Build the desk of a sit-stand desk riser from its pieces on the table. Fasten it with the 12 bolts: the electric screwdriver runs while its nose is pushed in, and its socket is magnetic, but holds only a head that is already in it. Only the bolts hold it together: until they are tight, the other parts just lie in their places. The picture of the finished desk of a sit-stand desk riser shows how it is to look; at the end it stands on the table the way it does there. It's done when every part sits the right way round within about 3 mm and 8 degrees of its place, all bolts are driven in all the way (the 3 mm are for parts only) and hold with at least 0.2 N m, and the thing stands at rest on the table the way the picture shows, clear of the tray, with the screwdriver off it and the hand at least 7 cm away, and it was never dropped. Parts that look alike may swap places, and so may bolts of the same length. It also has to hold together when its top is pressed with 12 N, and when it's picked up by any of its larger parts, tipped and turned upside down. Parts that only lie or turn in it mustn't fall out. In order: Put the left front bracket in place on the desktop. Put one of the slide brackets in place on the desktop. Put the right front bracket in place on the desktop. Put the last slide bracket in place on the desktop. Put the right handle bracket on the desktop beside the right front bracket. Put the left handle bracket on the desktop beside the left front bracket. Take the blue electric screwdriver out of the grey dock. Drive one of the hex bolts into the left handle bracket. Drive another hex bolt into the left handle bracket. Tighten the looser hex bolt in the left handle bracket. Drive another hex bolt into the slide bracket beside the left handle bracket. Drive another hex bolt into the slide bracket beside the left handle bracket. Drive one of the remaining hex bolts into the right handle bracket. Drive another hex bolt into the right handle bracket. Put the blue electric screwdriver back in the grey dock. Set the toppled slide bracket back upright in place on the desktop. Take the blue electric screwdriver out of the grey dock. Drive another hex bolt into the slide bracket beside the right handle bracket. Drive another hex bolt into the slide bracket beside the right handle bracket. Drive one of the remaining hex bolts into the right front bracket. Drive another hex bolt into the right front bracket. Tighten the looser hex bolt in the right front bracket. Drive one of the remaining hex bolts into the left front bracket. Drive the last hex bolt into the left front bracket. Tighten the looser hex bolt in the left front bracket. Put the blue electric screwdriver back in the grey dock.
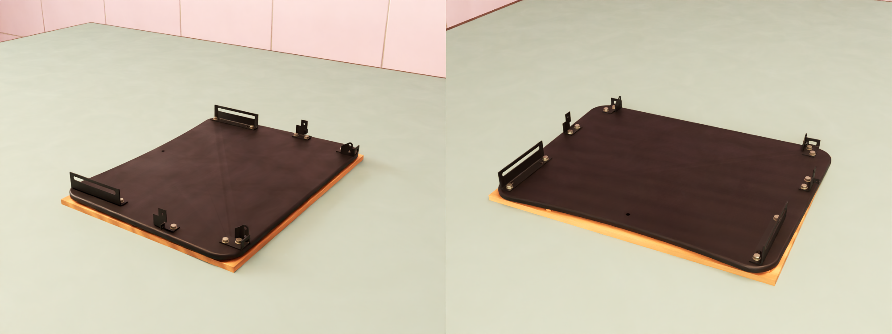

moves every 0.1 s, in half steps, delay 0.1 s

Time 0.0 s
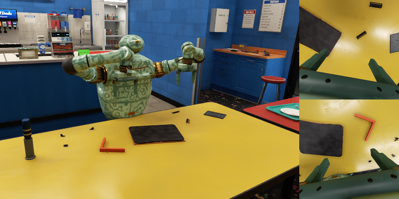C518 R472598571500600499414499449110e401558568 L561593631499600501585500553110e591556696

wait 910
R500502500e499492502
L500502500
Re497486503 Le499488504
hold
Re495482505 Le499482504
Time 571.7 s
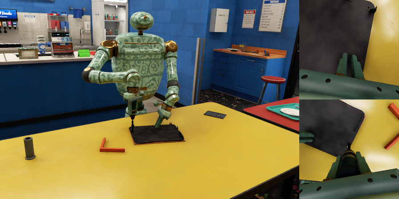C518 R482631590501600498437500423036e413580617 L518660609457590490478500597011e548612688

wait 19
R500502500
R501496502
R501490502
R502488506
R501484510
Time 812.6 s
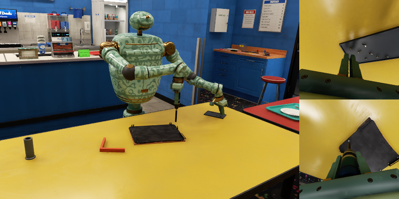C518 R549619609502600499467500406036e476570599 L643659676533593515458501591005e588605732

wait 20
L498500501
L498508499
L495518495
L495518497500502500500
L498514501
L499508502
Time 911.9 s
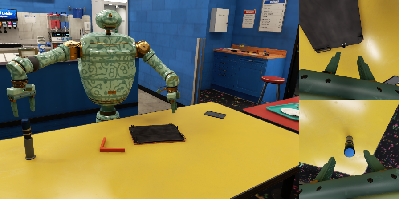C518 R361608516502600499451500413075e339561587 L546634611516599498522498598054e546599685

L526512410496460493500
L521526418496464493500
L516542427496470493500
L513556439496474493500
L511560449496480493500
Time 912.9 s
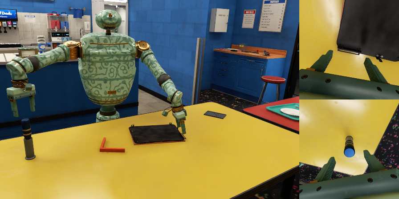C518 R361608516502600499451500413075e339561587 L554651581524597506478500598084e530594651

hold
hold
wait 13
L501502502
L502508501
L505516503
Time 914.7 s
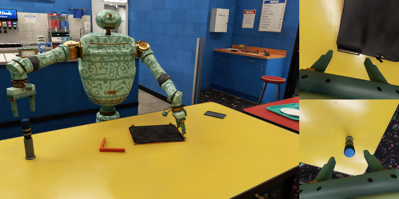C518 R361608516502600499451500413075e339561587 L554652582524597505478500598084e530594652

L505524503498498501500
L505528503
L505522503500500500500
L504514501
L502512501
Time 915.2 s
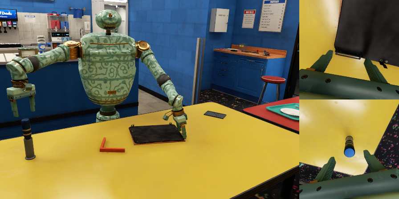C518 R361608516502600499451500413075e339561587 L556658582524597505477500597084e529595651

L502510501
hold
L500500500
hold
L501500502500500500460
L501500502500500500460
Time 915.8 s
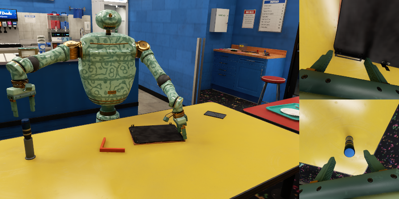C518 R361608516502600499451500413075e339561587 L556660582524597505478501597084e529594651

L501500502500500500490
L501500502500500500490
L501500502500500500490
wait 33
L500490500
L500472500
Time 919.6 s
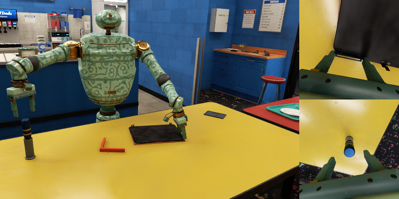C518 R361608516502600499451500413075e339561587 L556660582524597505478501597073e529595651

L500452500
L498434501
L499438502
L500466500
L500490500
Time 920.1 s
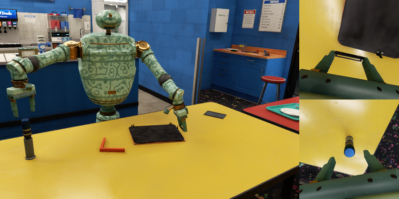C518 R361608516502600499451500413075e339561587 L556647582524597504478501597073e531594653

hold
hold
hold
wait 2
B501501504
B503504515
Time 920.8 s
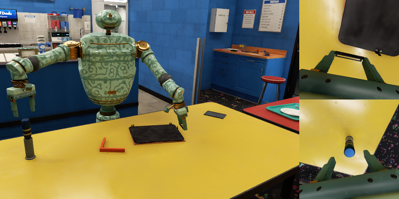C518 R361608516502600499451500413075e339561587 L556646582524597505478501597073e531594652

B506509528
B508514541
B510517553
B512520563
B514522569
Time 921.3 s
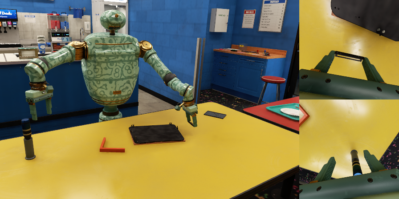C518 R390608508503600499462500407075e359561575 L575646598523597508466501594073e542594665

B514523571
B514523572
B513522569
B512520563
B511518554
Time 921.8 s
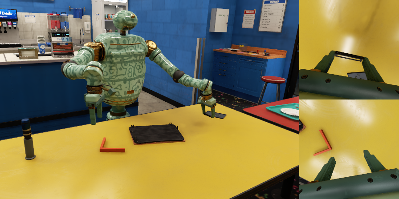C518 R454608503502600500488500401075e406561560 L609646639520597513442501581073e559594695

L498498501 B509514543
B506509530
B503505515
hold
hold
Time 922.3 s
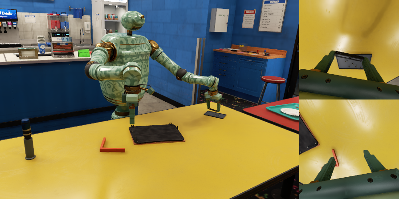C518 R488608508502600500502500400075e432561558 L622646665518597516431501572073e565594712

hold
hold
hold
hold
hold
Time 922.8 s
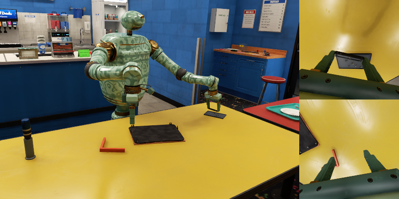C518 R488608508503600500502500400075e432561558 L622646665518597516431501572073e565594712

hold
hold
hold
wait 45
L494498500499506502500
L486496495497512505500
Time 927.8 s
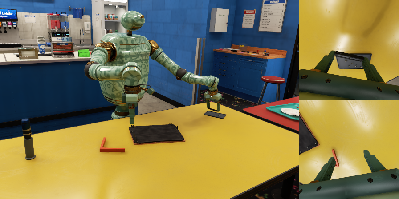C518 R487608508503600500502500400075e432561558 L622646664518597516432501573073e565594712

L471494491496526509500
L453494486494544516500
R502500508502496499500 L443492480491554521500
R505502519503488497500 L438492477489560522500
R513506542506474492500 L436490478486562518500
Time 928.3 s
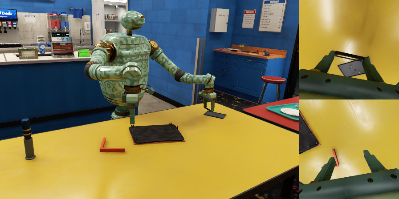C518 R488608509503600501505501400075e432561558 L610644660509599505462499593073e563597717

R520510567510460489500 L434490478486564516500
R526512582510450485500 L434490476483564515500
R531514591512444482500 L433490473481564513500
R532516595511442480500 L433490473478564510500
R534518595510442477460 L431490475477562508500
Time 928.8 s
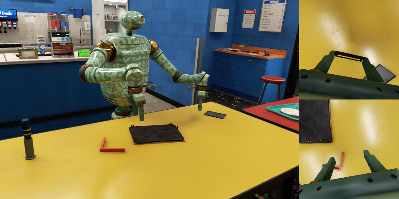C518 R495611530513598513546505412075e425565559 L592642653494599488521513597073e560602723

R534516596510442475460 L431490475475562507500
R535514598509444473460 L434490476472562503500
R537514598507444471467 L434490476471562501500e473524509
R536514594504444470500 L436490478471558500500
R536516594504446468500 L436490478468558496500
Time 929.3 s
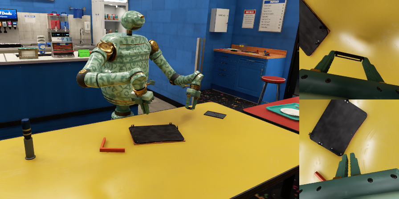C518 R504615557525592529585493448008e421573561 L573639647479594471570535562073e555607727

R536516596503446466500 L436490478465558495500
R535514598501448465500 L436492478465556493500e461528502
R535514598498450463500 L434492476462554490500
R534516596498452461500 L433492474460552488500
R534516596497454459500 L433490474459552486500
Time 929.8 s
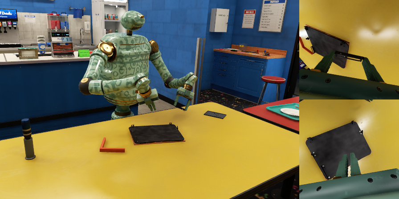C518 R512619584535582545593463495008e422585566 L555636641466583456592540504073e545614728

R534516595495454458500 L434490476458550484500e451526495
R533514593492456456500 L436490476457548485500
R533514593492458456500e518564553 L437492475456544483500
R531516593492460455500 L440492477458540482500
R529516585493464458500 L450492482467530484500
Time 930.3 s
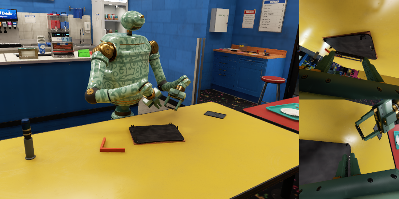C518 R521624609544569558565431533008e426601577 L537634635455568443586516451073e532621727

R530516575493472465500 L466496488477520490500
R529518561495482474500 L482498494486510495500
R523524546499492488500
R517520531499498496500
R510514516
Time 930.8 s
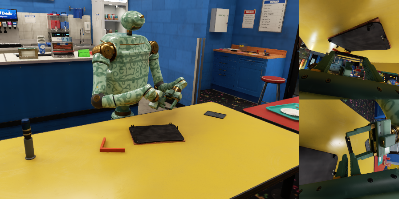C518 R528630626548560564539420546008e431612590 L531634633452562438579502439073e525623727

R506508507
hold
hold
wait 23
R501502504
R504506507
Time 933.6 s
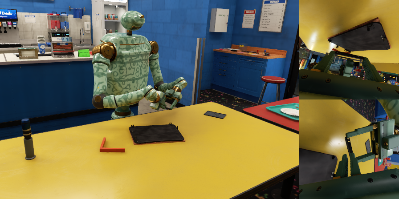C518 R529631628548560563539420546008e433613592 L531634633452562438579502439073e525623727

R507510512502498499500
R510514516
R510514514
R507510512
R507508511
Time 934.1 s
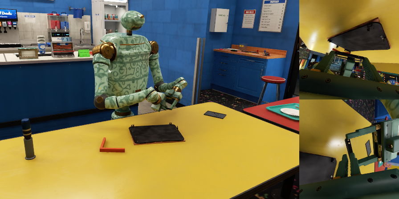C518 R531635631548560564539420546008e435615594 L531634633452562439579502439073e525623727

R506506507
R505504505
R503500503
hold
R501500502
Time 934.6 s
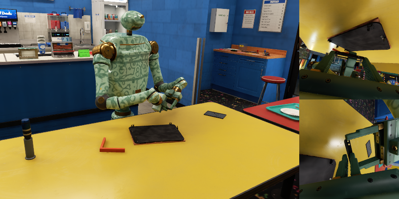C518 R533636633548560564538420546008e436615596 L531634633452562438579502439073e525623727

R500500500500498500492
hold
R500498500500500500500 L500500500499502498500
hold
hold
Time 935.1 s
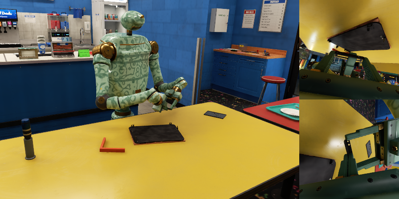C518 R533636633548560564538420546000e436615596 L531634633452563439579501439073e525623727

hold
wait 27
L498500501500500500514
hold
hold
L500498500
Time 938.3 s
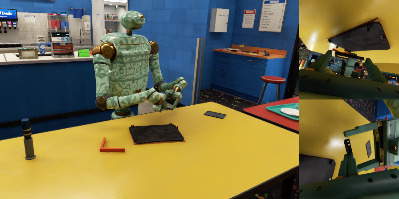C518 R533636633548560564538420546000e436615596 L531634633452563439579501439087e525623727

hold
L501496504
L505490509
L513482517e509498510
L522478529502500499500
L534476541503500497500
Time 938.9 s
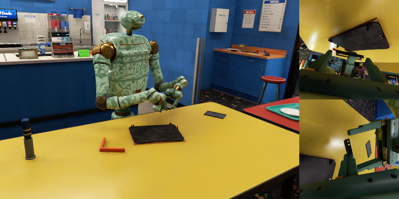C518 R533636633548560565538420546000e436615596 L532632635452563439579501439087e527622728

R502500499501502504500 L546484554510500491500
R505502495503508510500e509502502 L556498568517500487500e552476546
R513504488508518521500 L564512576523502484500
R521508478513530534500 L569520581526502481500e548468549
R527508470516538543500 L572524582528500480500
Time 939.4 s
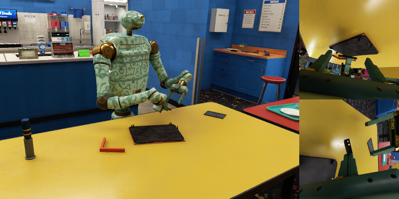C518 R535636631547562563548422540000e438615596 L546630651459574447579501439087e539617740

R530508467517544549500 L572524582527500478500e537466546
R532508466516548552500 L570522585527500478500
R532508466515550550500 L568520585528500480500e528466544
R530510465514552546500 L568520585527500478500
R527510468512552546500 L566522584527500478500e516472537
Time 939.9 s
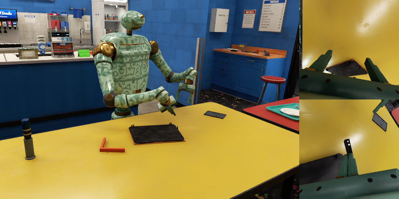C518 R544639623541573555587451500000e450609591 L565636674475591468580501439087e549608753

R522510467512554544500 L565522582527500478500
R520510466511556542500 L564520578526500481500e509480525
R518510466511556542500 L555516566523500484500
R518508466509558541500 L535510546517500487500
R513508465507560540500 L517506526510500491500
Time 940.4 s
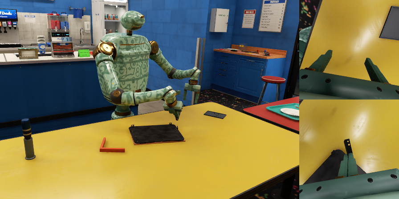C518 R552642613534583545586492450000e460603589 L583641695493599491580500440087e552601761

R512508466508562537500 L507502511
R508510469507562533500
R506510467505562534500
R500510469503562532500e522488504
R498506469502564531500
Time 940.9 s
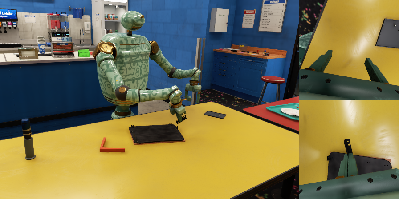C518 R555645603526591533542521411000e468598588 L585642699496600495580500440087e552600762

R496506470501566529500
R494508471500566529500
R492508471499566527500
R491508473496566524500
R489508474496568522500
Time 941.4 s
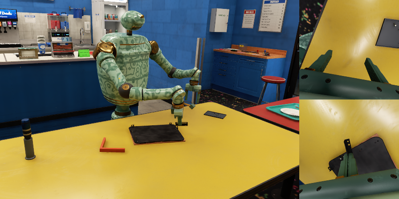C518 R554648594516596521476524406000e472595588 L585642698496600495580500440087e552600762

R486510477495568520500
R484512477494568518500
R482510480492568517500
R482510480490568517500
R483510482491566513500
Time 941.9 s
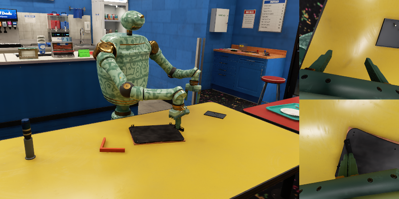C518 R550652586507599508420510441000e473594589 L585642698496600495580500440087e552600762

R486508485492556508500
R489506490493538506500
R493504496495520505500
R498502499499508502500
hold
